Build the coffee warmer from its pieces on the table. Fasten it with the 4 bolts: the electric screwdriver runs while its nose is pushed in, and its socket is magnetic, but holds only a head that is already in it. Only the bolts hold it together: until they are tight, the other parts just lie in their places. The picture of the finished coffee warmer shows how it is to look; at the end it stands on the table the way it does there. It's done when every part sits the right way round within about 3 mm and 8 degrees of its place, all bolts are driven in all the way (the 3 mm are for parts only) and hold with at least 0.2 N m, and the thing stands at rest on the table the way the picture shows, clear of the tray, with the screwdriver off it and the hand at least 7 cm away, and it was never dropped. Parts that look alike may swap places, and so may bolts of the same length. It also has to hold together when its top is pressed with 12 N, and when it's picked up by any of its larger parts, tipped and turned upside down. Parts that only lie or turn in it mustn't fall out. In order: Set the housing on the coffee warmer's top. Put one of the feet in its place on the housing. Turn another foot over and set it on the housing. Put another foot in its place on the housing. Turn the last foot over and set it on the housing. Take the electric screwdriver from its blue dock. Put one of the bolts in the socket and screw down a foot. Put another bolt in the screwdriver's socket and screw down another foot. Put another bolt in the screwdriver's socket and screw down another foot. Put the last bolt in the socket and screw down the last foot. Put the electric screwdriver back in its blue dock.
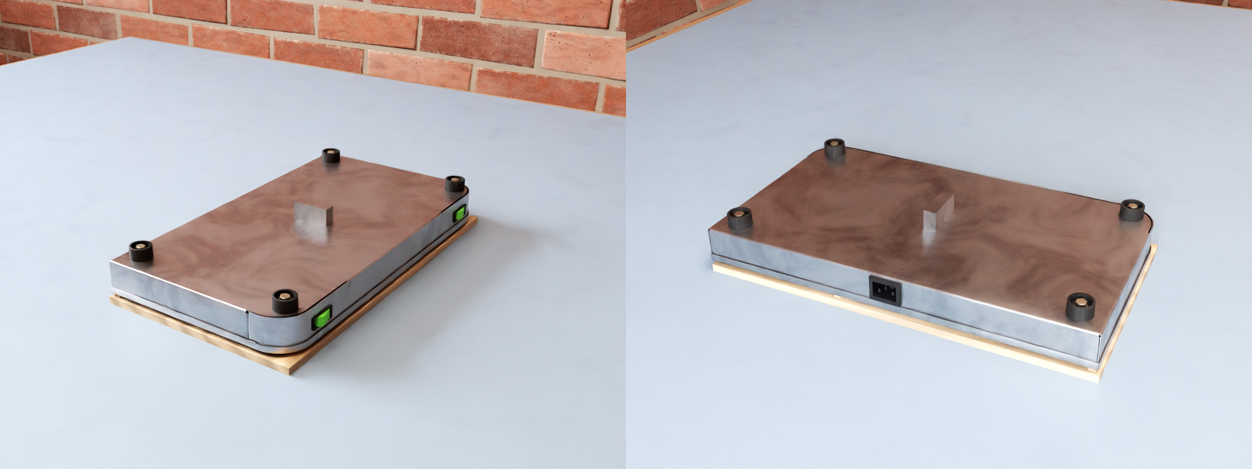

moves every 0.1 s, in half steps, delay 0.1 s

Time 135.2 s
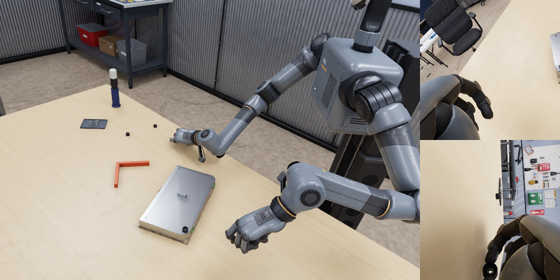C535 R486709544491567574402480507007t517529607i525561609m506544574r487540566e579646560 L540666374500600500596500527015t517475607i526432609m506456575r487459566e650638391

R500494503463500496500m500500497r500500497
R500496503462500498500t500505499m500500497r500500497
R499496502462500498500i499494498m500500497r500500497
R500498503462500498500m500500497r500500497
R499500504462500498500t501505499m500500497r500500497
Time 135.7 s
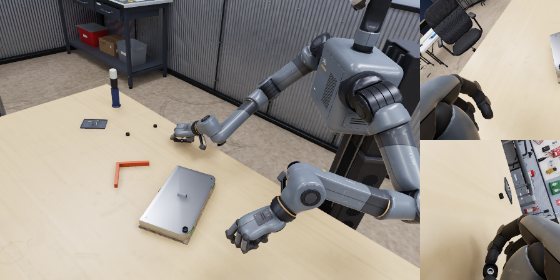C535 R487709543493587549402486512005t517530607i525559609m506544569r487540561e582647572 L540666374500600500596500527015t517475607i526432609m506456575r487459566e650638391

R499502504462500498500t501504499i499496498m500500497
R499502502462500498500t501503499i500497498m500500497r500501498
R500502503463500496500t501502500i500498499m500500499r500502499
R500502503463500496500t501501500m500500501r500501501e516496526
R500504503467500499500i500498499m500500503r500500503
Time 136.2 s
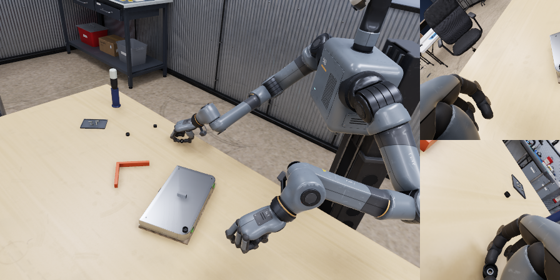C535 R486709543495598519402492516005t517530607i525559609m506544565r487541558e588648579 L540666374500600500596500527015t517475607i526432609m506456575r487459566e650638391

R499506504474500499500m500500504r500499504
R499506504484500499500i500499500
R499506504493500500500t500501500m500500503r500500503
R502508504r500500502
R500506503m500500501r500500501
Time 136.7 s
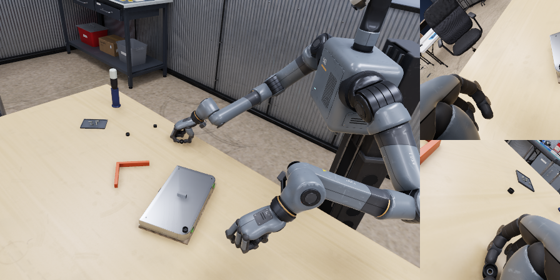C535 R486711543497600496401498517006t517529608i525560609m506544570r487541562e591647583 L540666374500600500596500527015t517475607i526432609m506456575r487459566e650638391

Rt501500500i500500499m500500499r500500499
R499502502t500499500i500501500
Rt500498500i500502500
Rt500497500i500502500r500500499
Rt500497500i500503500
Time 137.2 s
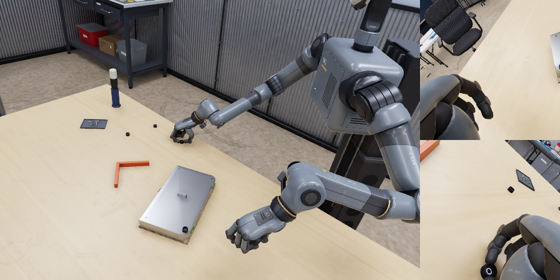C535 R486711544497600496401497517008t517528607i525561609m506544570r487541562e591647583 L540666374500600500596500527015t517475607i526432609m506456575r487459566e650638391

Rt500495500i500504500
hold
Rt500496501
R502500501504500501500
R502500501507500500500t500502501i500501500m500500505r500499505
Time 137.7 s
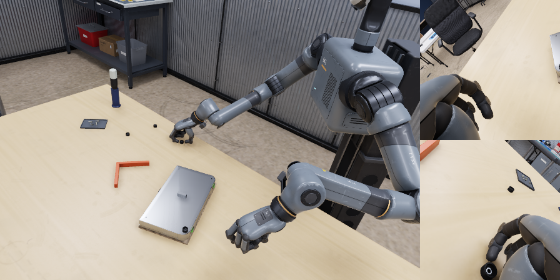C535 R486711544497600496401497517015t517523607i526565609m506544570r487541562e591647583 L540666374500600500596500527015t517475607i526432609m506456575r487459566e650638391

R502502501507500500500t500502500i500499499
Rt501504499i500496498m500500501r500500501
Rt500503499i500501500m500500501r500500501
Rm500500501
Rr500500502
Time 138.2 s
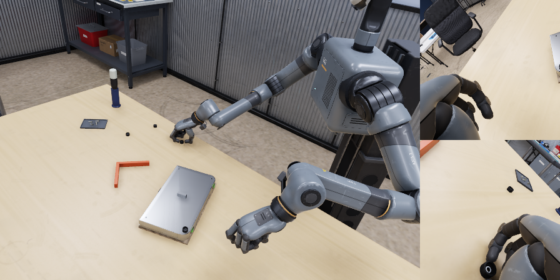C535 R487711544497600500401497517011t518526607i525563608m506544573r487540565e591647582 L540666374500600500596500527015t517475607i526432609m506456575r487459566e650638391

Rt500501501
hold
hold
Rt500500501
hold
Rt499499501
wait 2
R500502500
R500502497t500501501i500498500
Rt500504500i499495500
hold
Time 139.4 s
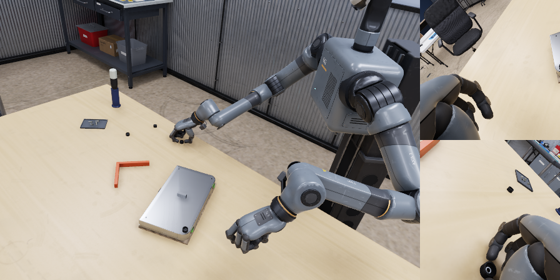C535 R487711544497600500401497517011t517527608i526566609m506544575r487540567e591647582 L540666374500600500596500527015t517475607i526432609m506456575r487459566e650638391

R500502500i499495500
Rt500502500i499495500
Rt501499500i500498499r500500499
Rt501501499i500498498m500500497r500500497
R500490500
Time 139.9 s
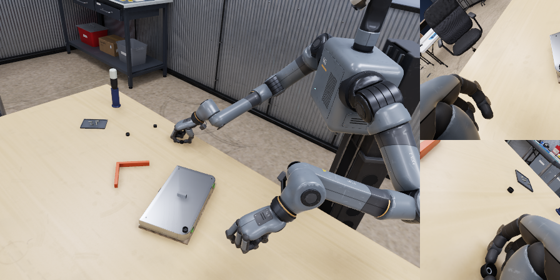C535 R487711544497600500401497517006t517530608i525560610m506544575r487540567e591647582 L540666374500600500596500527015t517475607i526432609m506456575r487459566e650638391

R500478500t501504499i500496498m500500497r500500497
R500472500t500504499m500500497r500500497
R500478500i500496499m500500497r500500497
R500486500m500500497r500500497
Rm500500497r500500497
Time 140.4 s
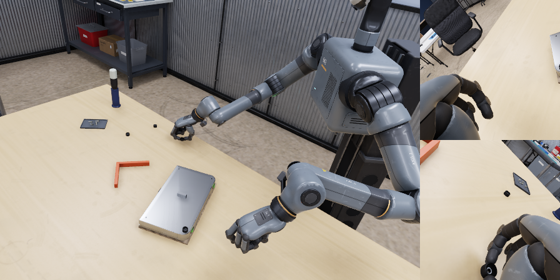C535 R487707544497600500401497517005t517530607i525560608m506544570r487540562e591647584 L540666374500600500596500527015t517475607i526432609m506456575r487459566e650638391

Rm500500497r500501498
Rm500500497
Rr500501499
Rr500501499
R500498500
R504488491500498500500
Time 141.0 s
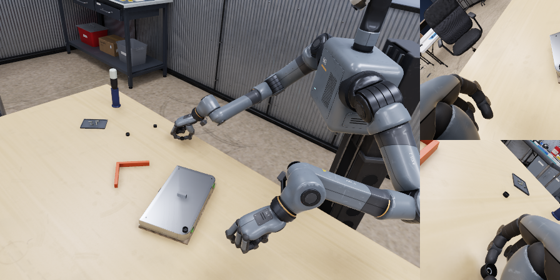C535 R487706544497600500401497517005t517530607i525559609m506544565r487542558e591647584 L540666374500600500596500527015t517475607i526432609m506456575r487459566e650638391

R509474480500494500500
R520460461500488500500
R530446443500484500500e499494512
R536444428501482498500
R541452421501480498500
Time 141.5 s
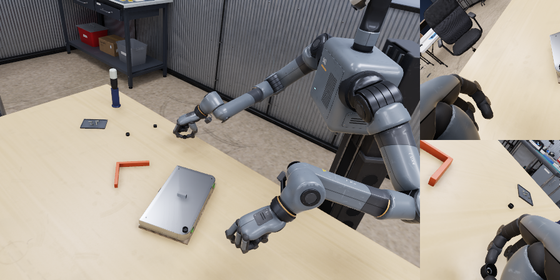C535 R490700538496600500401496511005t517530607i525559609m506544565r487542558e591646586 L540666374500600500596500527015t517475607i526432609m506456575r487459566e650638391

R545466415500480500500
R546478413500482500500
R548488411500482500500e493508478
R548494411500482500500
R548500411500482500500
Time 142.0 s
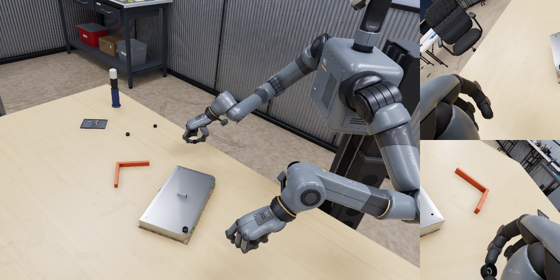C535 R501690516496600500400496494005t517530607i525559609m506544565r487542558e591648582 L540666374500600500596500527015t517475607i526432609m506456575r487459566e650638391

R547500408498482499500
R547500408498482499500
R546500410500482500500
R544508416500482500500e488506462
R538518424498484499500
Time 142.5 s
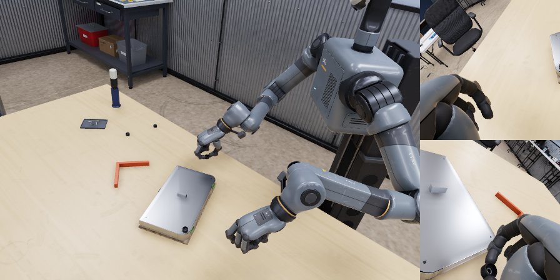C535 R515689489496600499403496475005t517530607i525559609m506544565r487542558e589651572 L540666374500600500596500527015t517475607i526432609m506456575r487459566e650638391

R529524445498486499500
R517524465500490500500
R509516484
hold
hold
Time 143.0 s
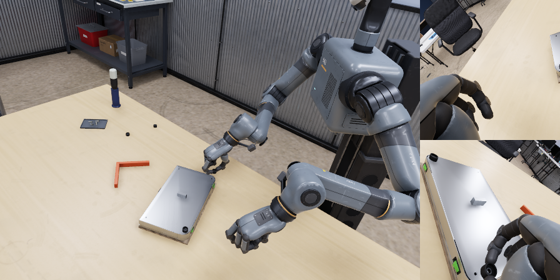C535 R522695476497600499406496465005t517530607i525559609m506544565r487542558e588652566 L540666374500600500596500527015t517475607i526432609m506456575r487459566e650638391

hold
hold
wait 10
R497508498
R493518495
R492524494
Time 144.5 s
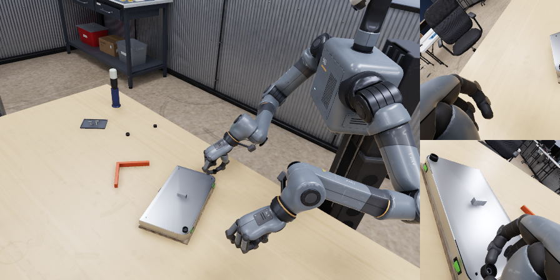C535 R522695476497600499406496465005t517530607i525559609m506544565r487542558e588652565 L540666374500600500596500527015t517475607i526432609m506456575r487459566e650638391

R492524497
R496520499
R498516499
R501510498
R500506500
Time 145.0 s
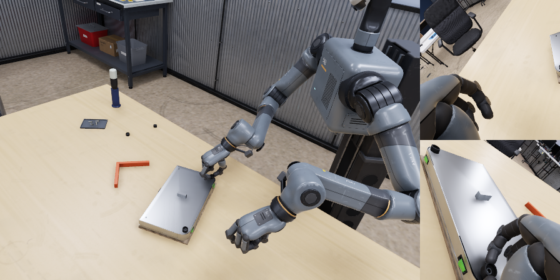C535 R520701475497600499406496465005t517530607i525559609m506544565r487542558e588653564 L540666374500600500596500527015t517475607i526432609m506456575r487459566e650638391

hold
hold
Rt502504499
hold
hold
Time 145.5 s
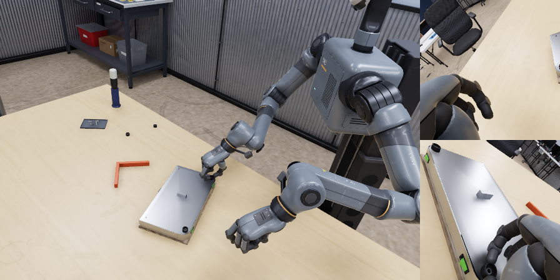C535 R520702475497600499406496465005t517530607i525559609m506544565r487542558e589653564 L540666374500600500596500527015t517475607i526432609m506456575r487459566e650638391

hold
hold
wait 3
Rt500502499i500498499
Rt500499500i500501500
hold
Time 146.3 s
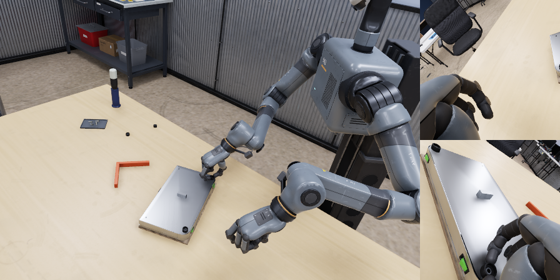C535 R520702475497600499406496465005t517530607i525560609m506544565r487542558e589653564 L540666374500600500596500527015t517475607i526432609m506456575r487459566e650638391

Rt500498500i500502500
Rt500498500i500502500
Rt500497500i500503500
Rt500499500i500503500m500500502r500499502
Rt500501500m500500506r500499505
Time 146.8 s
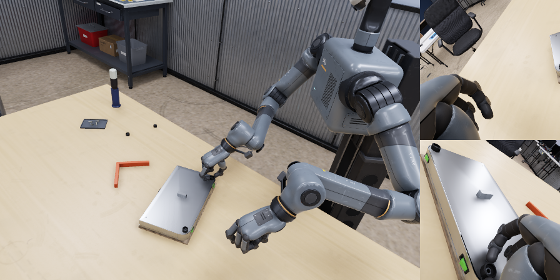C535 R520702475497600499406496465009t517528607i525562609m506544565r487542558e589653564 L540666374500600500596500527015t517475607i526432609m506456575r487459566e650638391

R500492500t500499500i500503500m500499507r500499506
R502478501t501500500i500501500m500500506r500499505
R502472501t500497500i500503500m500500504r500500504
R501472498t500498500
R500482500
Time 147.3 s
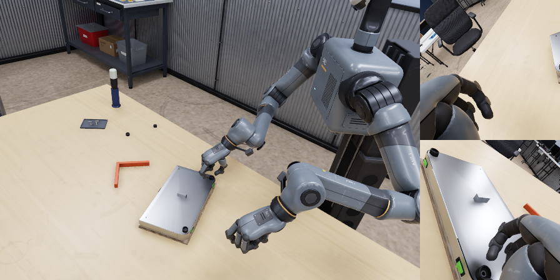C535 R520699475496600499406496465012t517526607i526566609m506543573r487540565e588653564 L540666374500600500596500527015t517475607i526432609m506456575r487459566e650638391

Rm500500501r500500501
R499498502
hold
hold
hold
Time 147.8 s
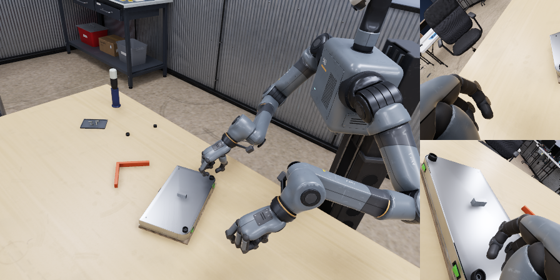C535 R520696475497600499406496465015t517525607i526568609m506543575r487541567e588652564 L540666374500600500596500527015t517475607i526432609m506456575r487459566e650638391

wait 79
R501490508e498494510
R503478524500504500500
R504464547500508500500
R508458569501510498500
R509464585501512498500
